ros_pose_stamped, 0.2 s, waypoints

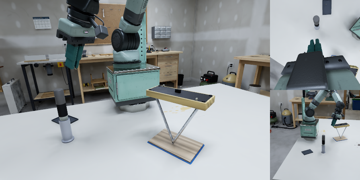R 312 -290 315, -31 -31 -90, -71 70 1, 6. Camera 816 -258 370, -91 30 -30, 33 94 -4
pose: {position: {x: 0.3119, y: -0.2898, z: 0.3153}, orientation: {x: 0.379, y: -0.898, z: 0.083, w: 0.208}}
gripper: {position: 0.0060}

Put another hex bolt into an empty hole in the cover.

pose: {position: {x: 0.4016, y: -0.1832, z: 0.3153}, orientation: {x: 0.469, y: -0.837, z: 0.134, w: 0.248}}
gripper: {position: 0.0000}
